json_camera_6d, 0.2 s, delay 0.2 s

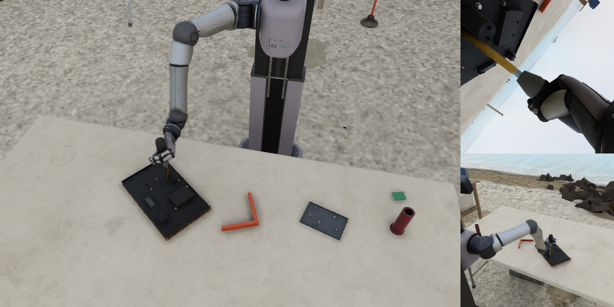R -268 30 1252, -77 61 -22, 61 57 -56, 0, tips 12 32 101, 17 37 103, 5 36 101, -11 38 103. Base. Camera 1125, -1 -65 -76
{"arm": {"position": [-0.268, 0.030, 1.252], "rotation": [0.217, 0.559, 0.800, 0.605, 0.566, -0.560], "gripper": 0.000, "thumb": [0.012, 0.032, 0.101], "index": [0.017, 0.037, 0.103], "middle": [0.005, 0.036, 0.101], "ring": [-0.011, 0.038, 0.103]}, "base": [0.000, 0.000, 0.000]}

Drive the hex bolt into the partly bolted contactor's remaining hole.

{"arm": {"position": [-0.269, 0.032, 1.257], "rotation": [0.215, 0.558, 0.801, 0.605, 0.568, -0.558], "gripper": 0.000, "thumb": [0.014, 0.049, 0.095], "index": [0.014, 0.013, 0.086], "middle": [0.004, 0.033, 0.100], "ring": [-0.011, 0.039, 0.103]}, "base": [0.000, 0.000, 0.000]}
